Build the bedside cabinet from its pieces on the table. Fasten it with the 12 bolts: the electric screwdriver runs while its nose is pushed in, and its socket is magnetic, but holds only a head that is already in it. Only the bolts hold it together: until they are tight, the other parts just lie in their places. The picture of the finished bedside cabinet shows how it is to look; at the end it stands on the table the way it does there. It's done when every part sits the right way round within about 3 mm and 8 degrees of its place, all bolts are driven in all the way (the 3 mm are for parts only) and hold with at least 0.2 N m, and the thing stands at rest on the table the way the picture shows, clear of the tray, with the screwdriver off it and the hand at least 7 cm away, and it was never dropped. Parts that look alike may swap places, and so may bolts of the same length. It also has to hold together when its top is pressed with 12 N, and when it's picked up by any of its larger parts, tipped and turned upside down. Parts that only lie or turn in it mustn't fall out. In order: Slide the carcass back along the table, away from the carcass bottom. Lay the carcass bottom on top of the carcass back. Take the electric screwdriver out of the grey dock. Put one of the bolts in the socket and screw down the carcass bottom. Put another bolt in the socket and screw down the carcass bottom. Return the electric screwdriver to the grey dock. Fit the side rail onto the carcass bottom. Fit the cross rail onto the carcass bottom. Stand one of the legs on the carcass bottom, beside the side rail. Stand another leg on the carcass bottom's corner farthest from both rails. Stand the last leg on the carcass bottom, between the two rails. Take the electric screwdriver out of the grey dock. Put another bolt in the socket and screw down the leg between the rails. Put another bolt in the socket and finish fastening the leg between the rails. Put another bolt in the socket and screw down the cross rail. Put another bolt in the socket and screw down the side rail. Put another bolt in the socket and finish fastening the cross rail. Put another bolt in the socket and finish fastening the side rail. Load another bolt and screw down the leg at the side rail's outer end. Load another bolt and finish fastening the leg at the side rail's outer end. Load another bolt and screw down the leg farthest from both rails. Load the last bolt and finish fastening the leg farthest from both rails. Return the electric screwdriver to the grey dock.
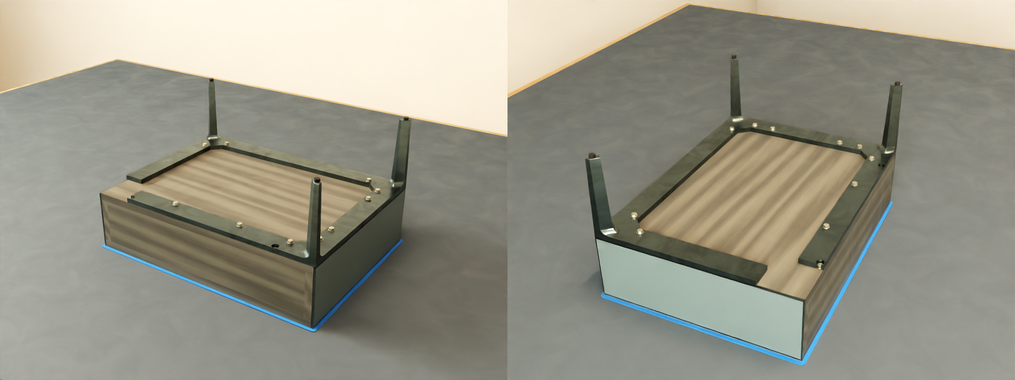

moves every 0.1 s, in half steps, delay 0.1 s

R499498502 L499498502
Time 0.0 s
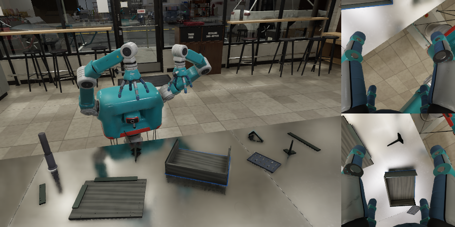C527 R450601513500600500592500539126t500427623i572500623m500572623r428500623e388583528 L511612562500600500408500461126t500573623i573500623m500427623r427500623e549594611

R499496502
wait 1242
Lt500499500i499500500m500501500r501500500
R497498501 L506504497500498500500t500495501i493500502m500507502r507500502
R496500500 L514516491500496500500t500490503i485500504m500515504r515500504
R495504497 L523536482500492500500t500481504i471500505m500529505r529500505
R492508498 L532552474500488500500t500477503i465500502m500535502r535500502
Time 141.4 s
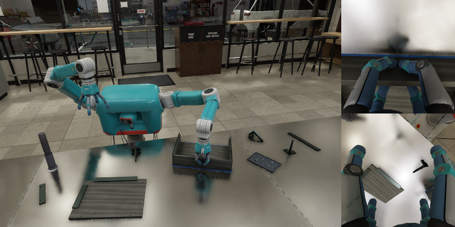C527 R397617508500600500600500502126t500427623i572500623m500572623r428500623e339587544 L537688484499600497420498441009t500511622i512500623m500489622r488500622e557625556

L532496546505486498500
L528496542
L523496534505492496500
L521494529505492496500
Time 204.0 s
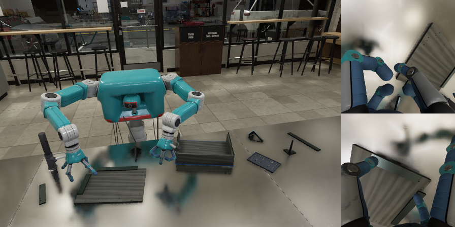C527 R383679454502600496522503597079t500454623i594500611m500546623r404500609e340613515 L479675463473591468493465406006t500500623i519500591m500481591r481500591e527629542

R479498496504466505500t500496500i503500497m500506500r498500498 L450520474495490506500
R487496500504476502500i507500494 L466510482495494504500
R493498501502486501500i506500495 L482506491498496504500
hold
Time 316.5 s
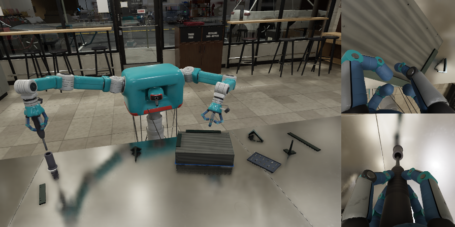C527 R331634490500600501580500439025t500482623i517500623m500520623r478500623e343598560 L551657527468588466484459410006t500500623i519500591m500481591r481500591e595623612

Rt501526483i467502476m503462470r536502474
Rt501526483i467502476m503462470r536502474
Rt501526483i467502476m503462470r536502474
Rt501526483i467502476m503462470r536502474
Rt501526483i467502476m503462470r536502474
Rt501526483i467502476m503462470r536502474
Rt501526483i467502476m503462470r536502474
Rt501526483i467502476m503462470r536502474
Rt501526483i467502476m503462470r536502474
Rt501526483i467502476m503462470r536502474
Rt501526483i467502476m503462470r536502474
Rt501526483i467502476m503462470r536502474
Rt501526483i467502476m503462470r536502474
Rt501526483i467502476m503462470r536502474
Rt501526483i467502476m503462470r536502474
Rt501526483i467502476m503462470r536502474
Rt501526483i467502476m503462470r536502474
Rt501526483i467502476m503462470r536502474
Rt501526483i467502476m503462470r536502474
Rt501526483i467502476m503462470r536502474
Rt501526483i467502476m503462470r536502474
Rt501526483i467502476m503462470r536502474
Rt501526483i467502476m503462470r536502474
Rt501526483i467502476m503462470r536502474
Rt501526483i467502476m503462470r536502474
Ri467502477m503462470r536502475
Ri467502477m503462470r536502475
Rt501526484i467502477m503462470r536502475
Rt501526484i467502477m503462470r536502475
Rt501526483i467502476m503462469r536502474
Rt501526483i467502476m503462469r536502474
Rt501526483i467502476m503462470r536502474
Rt501526484i467502477m503462471r535502475
Rt501526484i467502477m503462471r535502475
Rt501526483i467502476m503462470r535502474
Rt501526483i467502476m503462470r535502474
Rt501526483i467502476m503462470r535502474
Rt501525484i467502477m503462471r535502475
Rt501525484i467502477m503462471r535502475
Rt501526483i467502476m503462470r535502474
Rt501526484i467502477m503462470r535502475
Rt501526483i467502476m503462470r535502474
Rt501525484i467502477m504462471r535502475
Rt501525484i467502477m504462471r535502475
Rt501525483i467502476m504462470r535502474
Rt501526484i467503477m504462470r535502475
Rt501526484i467503477m504462470r535502475
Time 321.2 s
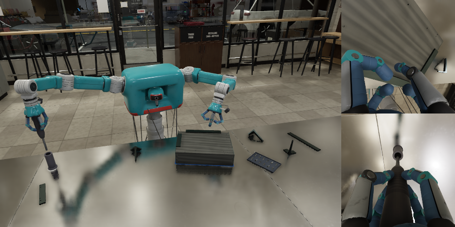C527 R331634490500600501580500439025t500482623i517500623m500520623r478500623e343598560 L551657527468588466484459410006t500500623i519500591m500481591r481500591e595623612

Rt501525484i467503477m504462471r535502475
Rt501525484i467503477m504462471r535502475
Rt501525483i467503476m504462470r535502475
Rt501525484i467503477m504462470r535502475 Lt500506502i503500507m500499505r497500507
Rt501525484i467503477m504462470r535502475 Lt500526507i519500524m500489521r481500524
Rt501525483i467503476m504462470r535502475 Lt500548506i548500530m500467532r450500529
Rt501525483i467503476m504462470r535502475 Lt500560499i569500513m500452526r435500516
Rt501525483i467503476m504462470r535502475 Li556500498m500457512r445500499
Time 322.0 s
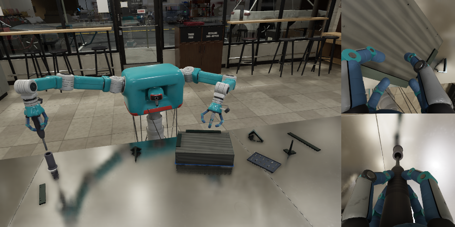C527 R331634490500600501580500439025t500482622i517500623m500520623r478500623e343598560 L551657527468588466484459410077t500544630i560500623m500454622r439500622e595623612

Rt501525484i467503477m504462471r535502475 Lt500529493r468500489
Rt501525484i467503477m504462471r535502475 Li511500492r486500491
Rt501525484i467503477m504462470r535502475 Li507500495r492500494
Rt501525484i467503477m504462470r535503475
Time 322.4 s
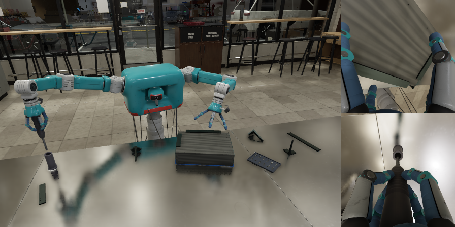C527 R331634490500600501580500439025t500482622i517500623m500520623r478500623e343598560 L551657527468588466484459410126t500572624i591500612m500429623r408500612e595623612

Rt501525484i467503477m504462470r535503475 Lm500499500r497500497
Rt501525483i467503476m504462470r535503475 Li502500499
Rt501525483i467503476m504462470r535503475
Rt501525484i467503476m504462470r535503475 Lr499500500
Rt501525484i467503476m504462470r535503475 Lr500500501
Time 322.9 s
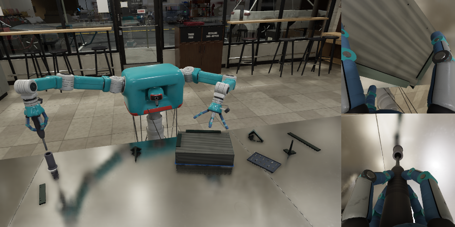C527 R331634490500600501580500439025t500482622i517500623m500520623r478500623e343598560 L551657527468588466484459410126t500573623i595500609m500427623r404500608e595623612

Rt501525484i467503476m504462470r535503475 Lr500500501
Rt501525483i467503476m504462470r535503475
Rt501525483i467503476m504462470r535503475 Li502500498
Rt501525484i467503476m504462470r535503475 Lr499500499
Rt501525484i467503476m504462470r535503475
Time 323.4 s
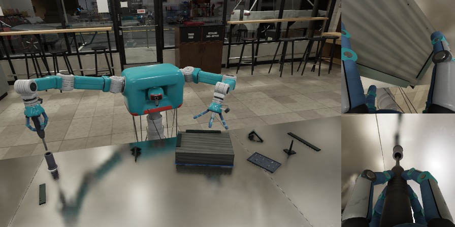C527 R331634490500600501580500439025t500482622i517500623m500520623r478500623e343598560 L551657527468588466484459410126t500573623i595500610m500427623r405500610e595623612

Rt501525484i467503476m504462470r535503475
Rt501525484i467503476m504462470r535503475
Rt501525484i467503476m504462470r535503475
Rt501525484i467503476m504462470r535503475
Rt501525484i467503476m504462470r535503475
Rt501525484i467503476m504462470r535503475
Rt501525484i467503476m504462470r535503475
Rt501525484i467503476m504462470r535503475
Rt501525484i467503476m504462470r535503475
R501492503t501525484i467503476m504462470r535503475 Lt500498500i501500499m500502500r499500499
R511492506t501525484i467503476m504462470r535503475 L497498505501502498500t500493502m500510503
R524492510t501525484i467503476m504462470r535503475 L493500510503506495500t500486504i498500502m500522505r502500502
R542494519t501525484i467503476m504462470r535503475 L490502515507510490500t500475504i496500503m500537504r504500503
R557494525t501525484i467503476m504462470r535503475 L487506520509512487500t500477502i494500505m500535501r507500505
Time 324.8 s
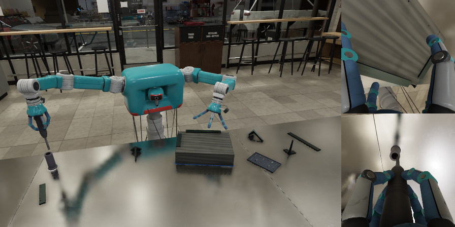C527 R337634492500600500580501439025t500482622i517500623m500520623r478500623e341597562 L550658529470591470478463410099t500559627i593500612m500447628r407500611e594622611

R569494532t501525484i467503476m504462470r535503475 L483508529511518483500t500478499i494500505m500533496r506500505
R579492534t501525484i467503476m504462470r535503475 L480512535513522480500t500487497i495500504m500519494r506500504
R579494534t501525484i467503476m504462470r535503475 L478512538516524477500t500481492i495500503m500522486r506500504
R580496533t501525484i467503477m504462470r535503476 L476512537517524475500t500483492i495500503m500513490r506500504
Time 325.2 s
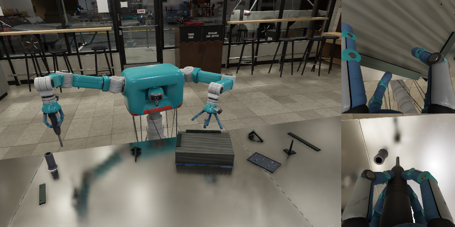C527 R351634498499600500580501439025t500482622i517500623m500520623r478500623e338597567 L547661535479596481463474411047t500537626i587500616m500477624r413500616e593621609

R581496531t501525484i467503477m504462470r535503476 L475512534516522477500t500480488i497500502m500519480r506500503
R579496530t501525484i467503477m504462470r535503476 L478512534514522478500t500510498i512500491m500500494r488500491
R573496529t501525484i467503476m504462469r535503475 L483508529512518481500t500511497m500496498
R561496525t501525484i467503476m504462469r535503475 L485504524510514485500t500506495m500495503r487500490
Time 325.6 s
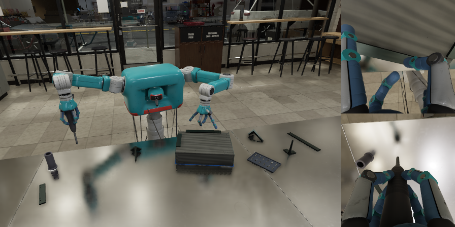C527 R368635505499600500579501439025t500482622i517500623m500520623r478500623e338596568 L542665542494600495445492417021t500526617i589500615m500492608r413500616e589618604

R543496518t501525484i467503477m504462470r534503476 L489502517507510490500t500496493
R527496509t501525484i467503476m504462470r534503475 L493500510505506496500t500492496
Rt501525484i467503476m504462470r534503475 L497498505t500493498
R501494503t501525484i467503476m504462470r534503475 Lt500494499
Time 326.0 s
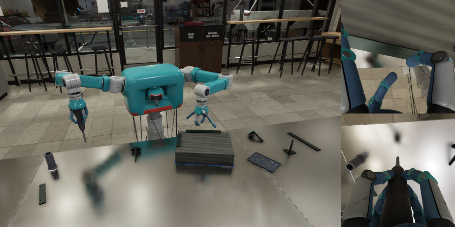C527 R377635508500600500580501439025t500482622i517500623m500520623r478500622e339596567 L540666545500600500439500421022t500524611i596500609m500488611r404500609e586618601

Rt501525484i467503476m504462470r534503476 Lt500488500
Rt501525484i467503476m504462470r534503476 Lt500497499m500504498r500500501
Rt501525484i467503476m504462470r534503476 Lt500493496i498500502m500512492r503500502
Rt501525484i467503476m504462470r534503476 Lt500489491i495500504m500519485r505500504
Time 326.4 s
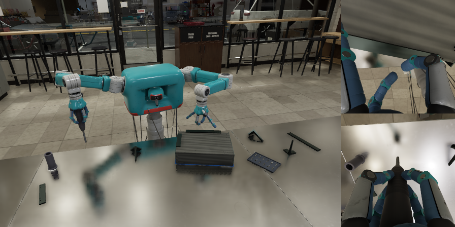C527 R377635508500600501580500439025t500482622i517500623m500520623r478500622e339596567 L541666545500600500439500420011t500516610i596500609m500492609r404500608e586618601

Rt501525484i467503476m504462470r534503476 Li493500505r507500506
Rt501525484i467503476m504462470r534503476 Lt500493496i494500505m500507494r506500504
Rt501525484i467503476m504462470r534503476 Lt500502505i505500496m500488508r496500497
Rt501525484i467503476m505462470r534503476 Lr495500496
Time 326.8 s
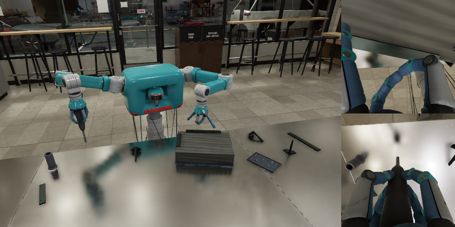C527 R377635508500600501580501439025t500482622i517500623m500520623r478500622e339596567 L541666545500600500439500420000t500510607i591500613m500499604r412500615e586618601

Rt501525484i467503476m505462470r534503476 Lt500502504r492500494
Rt501525484i466503476m505462470r534503476
Rt501525484i466503476m505462470r534503476 Lr497500497
Rt501525484i466503476m505462470r534503476
Rt501525484i467503476m505462470r534503476 Lr497500497
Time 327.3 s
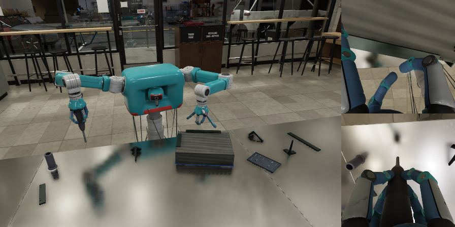C527 R377635508500600501580501439025t500482622i517500623m500520623r478500622e339596567 L541666545500600500439500420010t500512611i596500609m500488611r406500611e586618601

Rt501525484i467503476m505462470r534503476
R504494500t501525484i466503476m505462470r534503476 L503496504 B497500505
R512494495500498500500t501525484i466503476m505462470r534503476e509492491 L509496509501498498500 B492500514
R526492489498494499500t501525484i466503476m505462470r534503476 L518496521498494499500 B486500526
R541492483498490499500t501525484i466503476m505462470r534503476 L528496528498492499500 B479500538
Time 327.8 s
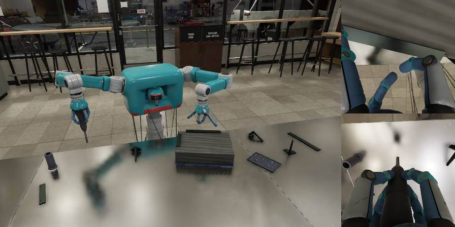C527 R381635507500600501582501442025t500482622i517500623m500520623r478500622e340595566 L543666550500600501442501418010t500512611i596500609m500488611r406500610e587617605

R550496481500490500500t501525484i466503476m505462470r534503476 L534496534500490500500 B473501549
R554496483500490500500t501525484i466503476m505462470r534503476 L533496535500490500500 B469502559
R556496484500490500500t501525484i466503476m505462470r534503476 L534496538500490500500 B465502571
R559494486500490500500t501525484i466503476m505462470r534503476 L535496541500490500500 B461503583
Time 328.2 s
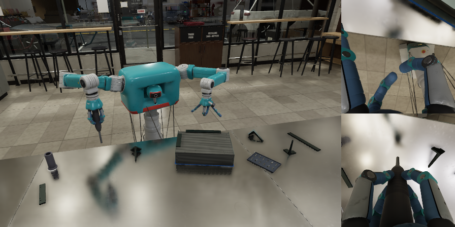C527 R406635506500600501592501462025t500482622i517500623m500520623r478500622e354595553 L555666584500600500462500408010t500512611i596500609m500488611r406500610e589617647

R561494491498490499500t501525484i467503476m505462470r534503476 L532496542500490500500 B458503593
R558494496498490499500t501525484i467503476m505462469r534503476 L527498543500490500500 B456504600
R548494503500492500500t501525484i467503476m505462470r534503476 L521496538500492500500 B456506603
R531494505500496500500t501525484i467503476m505462470r534503476 L513496527 B457507604
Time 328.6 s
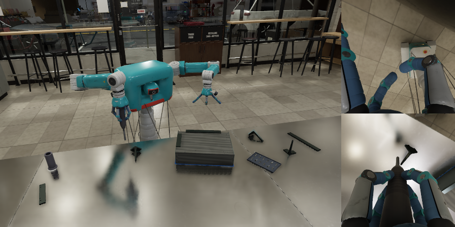C527 R438635514500600501599500489025t500482622i517500623m500520623r478500622e375595544 L560666630500600500489500401010t500512611i596500609m500488611r406500610e577616700

R518496505t501525484i467503476m505462470r534503476 L508496515500498500500 B458509603
R506496505t501525484i467503476m505462469r534503476 L505498507 B460511600
R495496504t501525484i467503476m505462469r534503476 L500496500 B463512596
R486496502498502499500t501525484i467503476m505462470r534503476 L500498491500504500500 B466514590
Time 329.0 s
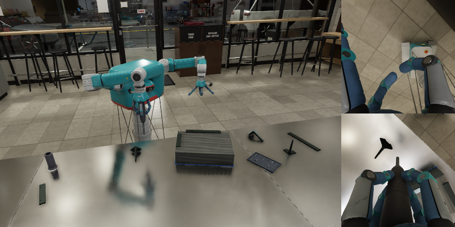C527 R459635529500600501599500511025t500482622i516500623m500520623r478500622e391595543 L552665669500600500511500401010t500512611i596500609m500488611r406500610e553616741

R478496500500504500500t501525484i467503476m505462470r534503476 L499498484500506500500 B470516582
R471496496500506500500t501525484i467503476m505462470r534503476 L499496477500506500500 B475518572
R463496492500508500500t501525484i467503476m505462470r534503476 L500496470500506500500 B480519563
R458496489500508500500t501525484i467503476m505462470r534503476 L500498466500508500500 B486521553
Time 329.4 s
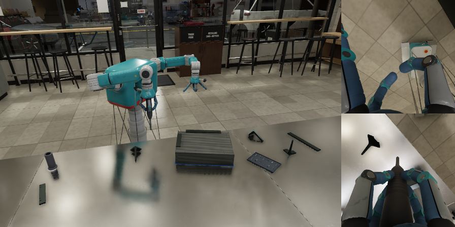C527 R464635538500600500598500520025t500482622i516500623m500520623r478500622e394595544 L544665685500600500520500402010t500512611i596500609m500488611r406500610e536617757

R454494489500508500500t501525484i467503476m505462470r534503476 L498498465500508500500 B492522542
R455494488500508500500t501525484i467503476m505462470r534503476 L500498462502508501500 B500523531
R457496487500508500500t501525484i467503476m505462470r534503476 L502498462502510501500 B510524525
R465496489500508500500t501525484i467503476m505462470r534503476 L506498467500508500500 B522525516
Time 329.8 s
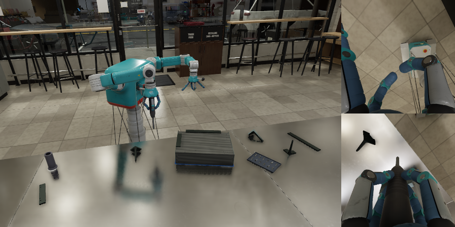C527 R473635540500600500597500526025t500482622i516500623m500520623r478500622e403595541 L544665692500600501525501403010t500512611i596500609m500488611r406500610e529617762

R468496488502508501500t501525484i467503476m505462470r534503476 L505500469500508500500 B533525514
R484496492t501525484i467503476m505462470r534503476 B542526523
R512496504500498500500t501525484i467503476m505462470r534503476 L503498508500498500500 B550526533
R533496515499494502500t501525484i467503476m505462469r534503476 L500498527498494499500 B557527542
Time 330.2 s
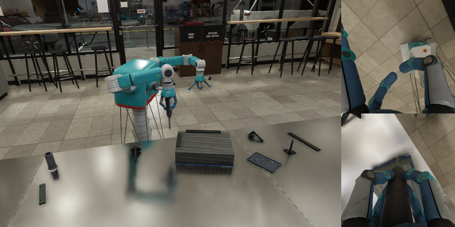C527 R499635539500600501594500533025t500482622i516500623m500520623r478500622e422595536 L558665696500600501532501405010t500512611i596500609m500488611r406500610e536618763

R535494518499494502500t501525485i467503477m505462470r534503476 L498498530498492499500 B562528547
R527496517500494500500t501525485i467503477m505462470r534503476 L496500525500494500500 B564530548
R513494514t501525485i468503477m505462470r534503476 L493498517 B564531546
R501494507t501525485i468503477m505461469r535503476 L498496508 B561532542
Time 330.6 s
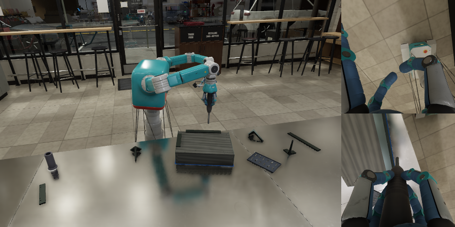C527 R560635554499600501584500555025t500482623i516500623m500520623r477500623e485595532 L579666721500600500554500416010t500512611i596500609m500488611r406500610e542617781

R492494503498502499500t501525485i468503477m505461469r535503476 L501496503 B557533538
R482494495t501525484i468503477m505462469r535503476 L503496495500502500500 B551535530
R476494490500504500500t501525484i468503477m505462469r535503476 L507496490500506500500 B542536521
R468494483500508500500t501525485i468503477m505462470r535503476 L508494484500508500500 B532537512
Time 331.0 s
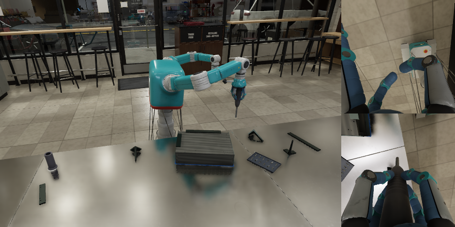C527 R607635573499600500573501568025t500482623i516500623m500520622r477500623e544595539 L598666741500600500568500427010t500512611i596500609m500488611r406500610e549618795

R460492477501510498500t501525485i468503477m505462470r535503476 L508494475500508500500 B521538500
R458492469501510498500t501525485i468503477m505462470r535503476 L513496471501510498500 B509540488
R456494463501510498500t501525484i468503477m505462469r535503475 L515494467501510498500 B502540478
R458492464501508498500t501525484i468503477m505462470r535503476 L513492466500508500500 B500540476
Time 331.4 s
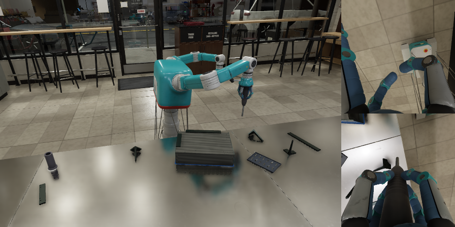C527 R607635570500600500577500564025t500482623i516500623m500520622r477500623e544595537 L607665738500600501564500423010t500512611i596500609m500488611r406500610e558618791

R479496480500504500500t501525484i468503477m505462469r535503475 L508498480500504500500 B501539478
R491496491499502502500t501525484i468503477m505462469r535503475 L506502489500504500500 B504538473
R489496487499504502500t501525484i468503477m505462469r535503475 L507498486498504499500 B507538461
R472496472500508500500t501525484i468503477m505462470r535503475 L512496468500506500500 B510537446
